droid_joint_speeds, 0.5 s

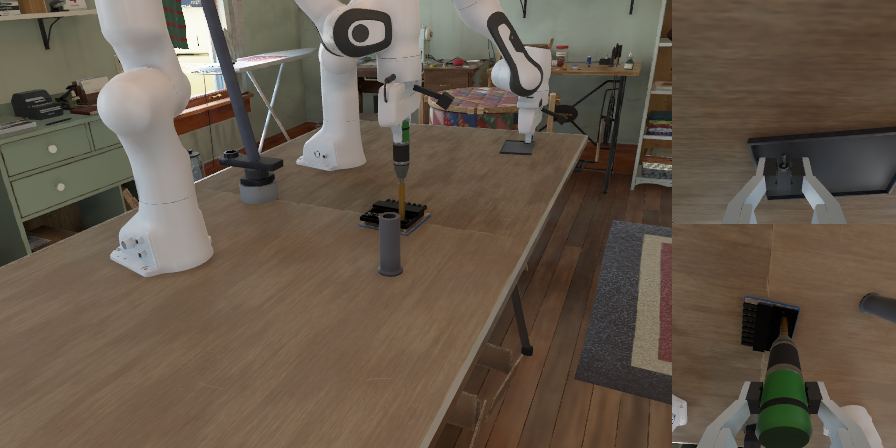R joints 26 -1 15 139 -1 41 33, 433 -43 977, 3 0 -100, 14 -99 0, 35. L joints -30 40 -7 110 8 31 -41, 550 731 786, -1 0 -100, 1 -100 0, 11. Camera 875 -1063 1251, -47 79 -39, 87 49 -6

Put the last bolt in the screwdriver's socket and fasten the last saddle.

[0.00, -0.05, 0.00, -0.02, 0.02, 0.07, -0.02, 0.69, 0.00, 0.03, 0.00, -0.01, 0.00, -0.02, 0.00, 0.87]
